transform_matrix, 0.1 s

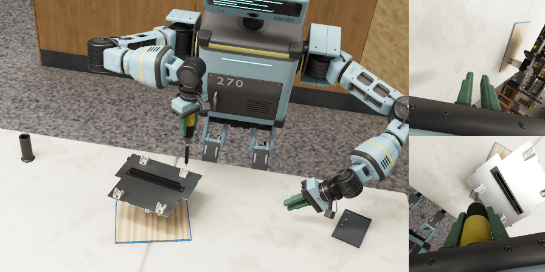R 404 -147 307, 0 0 -100, 82 -58 -1, 35. L 438 208 87, -1 -78 -63, 5 -63 77, 14. Base. Camera 1718 47 1291, -79 -8 -60, -16 98 7
right matrix: 0.576 0.817 -0.005 0.404 0.817 -0.576 0.002 -0.147 -0.001 -0.005 -1.000 0.307; gripper: 0.035
left matrix: 0.999 0.053 -0.012 0.438 0.024 -0.631 -0.776 0.208 -0.049 0.774 -0.631 0.087; gripper: 0.014
base: 0.000 0.000 0.000

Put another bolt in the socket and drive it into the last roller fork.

right matrix: 0.577 0.817 -0.005 0.404 0.817 -0.577 0.003 -0.146 -0.001 -0.005 -1.000 0.308; gripper: 0.025
left matrix: 0.922 0.386 -0.013 0.438 0.268 -0.664 -0.698 0.250 -0.278 0.641 -0.716 0.077; gripper: 0.013
